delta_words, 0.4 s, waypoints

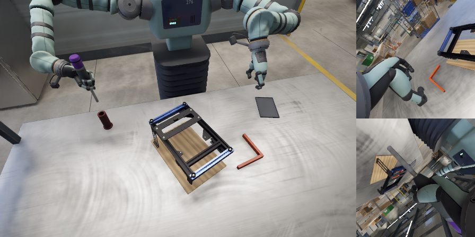R -338 434 515, 58 18 -79, 77 20 61, 0, tips 30 54 86, 16 29 61, 5 28 60. L 255 439 519, 0 100 0, -20 0 98, 29, tips 13 -10 91, 13 -68 91, 5 -36 62. Base. Camera 744, -3 77 64, 100 4 0

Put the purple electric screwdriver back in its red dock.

R left 54 down 26 away 46 ccw 4t499501499i502509485m499512486 L right 0 tipaway 0 close 1t500500500i500500500m500500501 B500500500
